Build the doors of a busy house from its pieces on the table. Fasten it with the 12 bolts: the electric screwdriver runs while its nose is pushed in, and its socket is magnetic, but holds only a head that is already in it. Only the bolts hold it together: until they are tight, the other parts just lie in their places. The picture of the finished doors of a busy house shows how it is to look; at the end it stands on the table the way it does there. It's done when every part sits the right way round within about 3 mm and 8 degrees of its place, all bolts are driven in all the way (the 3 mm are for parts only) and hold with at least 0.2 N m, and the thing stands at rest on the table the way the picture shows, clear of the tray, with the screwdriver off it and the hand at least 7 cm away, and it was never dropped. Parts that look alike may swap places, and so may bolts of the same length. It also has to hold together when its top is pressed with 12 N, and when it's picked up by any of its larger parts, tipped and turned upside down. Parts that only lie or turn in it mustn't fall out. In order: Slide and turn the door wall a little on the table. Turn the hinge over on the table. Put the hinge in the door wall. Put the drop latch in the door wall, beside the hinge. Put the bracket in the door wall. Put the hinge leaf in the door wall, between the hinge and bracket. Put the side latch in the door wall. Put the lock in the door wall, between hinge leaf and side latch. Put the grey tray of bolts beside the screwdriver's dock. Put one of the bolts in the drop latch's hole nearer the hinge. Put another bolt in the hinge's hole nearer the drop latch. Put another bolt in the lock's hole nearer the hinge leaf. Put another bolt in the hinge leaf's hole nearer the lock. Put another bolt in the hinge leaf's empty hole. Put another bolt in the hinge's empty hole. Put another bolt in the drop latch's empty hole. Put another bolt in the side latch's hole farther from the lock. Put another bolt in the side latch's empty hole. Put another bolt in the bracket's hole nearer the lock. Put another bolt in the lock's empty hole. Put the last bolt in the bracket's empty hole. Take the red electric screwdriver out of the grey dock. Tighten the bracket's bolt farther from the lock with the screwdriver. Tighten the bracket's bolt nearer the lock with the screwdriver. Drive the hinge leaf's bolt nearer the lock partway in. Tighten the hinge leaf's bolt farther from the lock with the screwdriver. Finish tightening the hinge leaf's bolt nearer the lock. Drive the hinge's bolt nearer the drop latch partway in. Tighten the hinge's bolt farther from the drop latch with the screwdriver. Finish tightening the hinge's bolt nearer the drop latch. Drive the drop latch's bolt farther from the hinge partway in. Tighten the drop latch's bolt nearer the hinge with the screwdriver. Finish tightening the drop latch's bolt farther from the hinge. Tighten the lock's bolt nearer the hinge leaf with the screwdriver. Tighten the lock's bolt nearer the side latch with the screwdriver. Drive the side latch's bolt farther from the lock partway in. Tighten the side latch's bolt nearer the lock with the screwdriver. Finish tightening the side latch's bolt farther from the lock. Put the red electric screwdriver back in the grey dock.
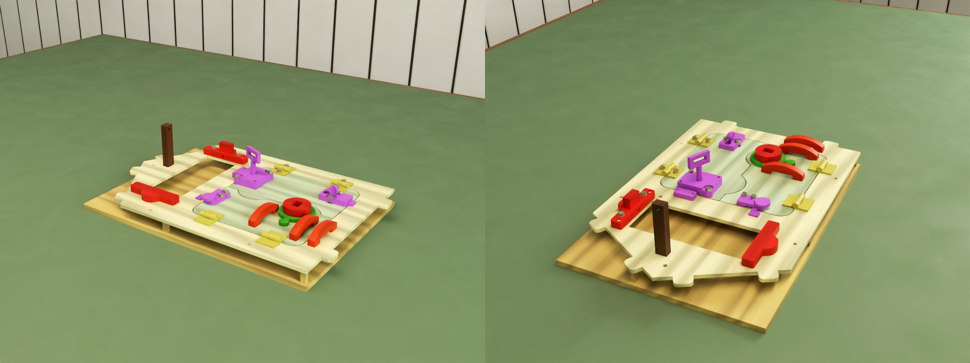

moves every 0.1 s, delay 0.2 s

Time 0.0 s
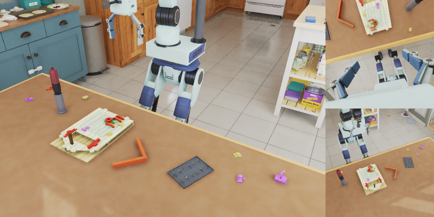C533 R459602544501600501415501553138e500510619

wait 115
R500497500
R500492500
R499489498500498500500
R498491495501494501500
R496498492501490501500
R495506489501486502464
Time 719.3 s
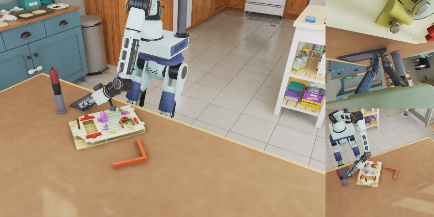C533 R402684549424555534461502408012e476568563

R506492499500500500528
R506493498
R505494497
hold
hold
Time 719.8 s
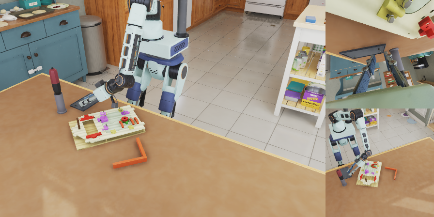C533 R405680548424556533461502408038e477564564

hold
hold
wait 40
R500501500500500500470
R499502501500498500500
R498504501500496500500
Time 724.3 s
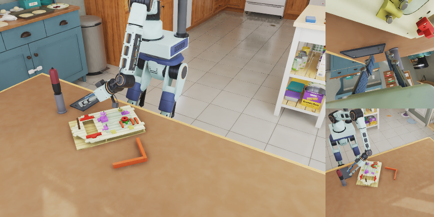C533 R405680548424556533461502408040e477564565

R498504501500495500500
R498505502500496500500
R497504502500496500500
R497504502500496500500
R497504501500496500500
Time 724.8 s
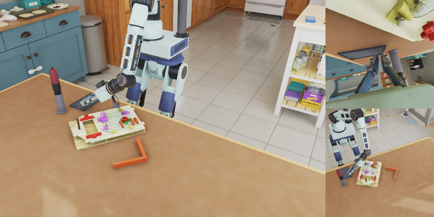C533 R404682549422555528468502405010e479564564

R497505500500497500500
R498505501
R498504501
R497504501
R497503500
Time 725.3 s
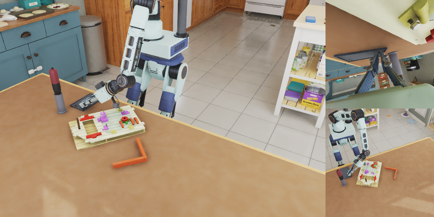C533 R403684549420555524473502404010e480566564

R499502500
hold
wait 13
R499501500
hold
R499501500
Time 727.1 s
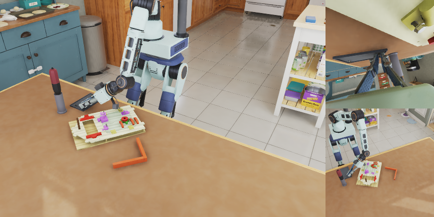C533 R402685550420555524473502404010e480567563

hold
R499502500
hold
hold
R500501500
R500501501500500500497
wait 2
R500501500
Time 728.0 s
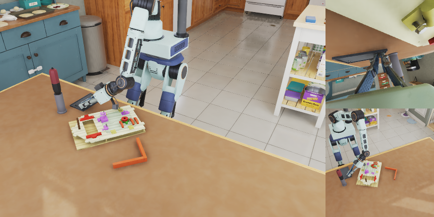C533 R401686550420555524473501404008e480567563

hold
hold
R499502500
hold
R500501500
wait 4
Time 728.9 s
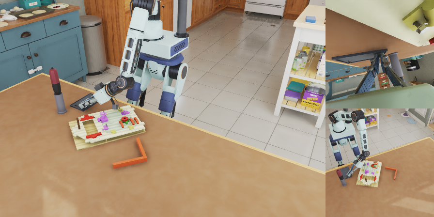C533 R401686550420555524473502404007e480567563

Re505501499
hold
hold
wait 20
R500498500
R500493500
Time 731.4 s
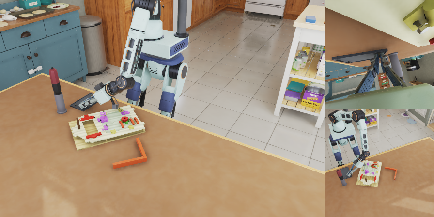C533 R401686550420555524473502404007e481568563

R500487499497501500500
R502484497493503500500
R503484495489505499500
R503486494486507499500
R504487493485509499500
